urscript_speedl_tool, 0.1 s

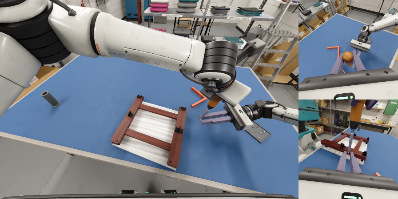R 260 452 267, -95 31 0, -1 0 100, 15. L 264 290 276, 57 73 39, 55 2 -84, 35. Base. Camera 547, 0 75 66, 100 0 0

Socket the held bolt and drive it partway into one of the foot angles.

speedl(in_tool([0.000, 0.003, 0.003, 0.00, 0.00, 0.00]), a=5) # right
rq_move(222) # right
speedl(in_tool([0.000, 0.000, 0.000, 0.00, 0.00, 0.00]), a=5) # left
rq_move(255) # left
set_base([0.000, 0.000, 0.00])
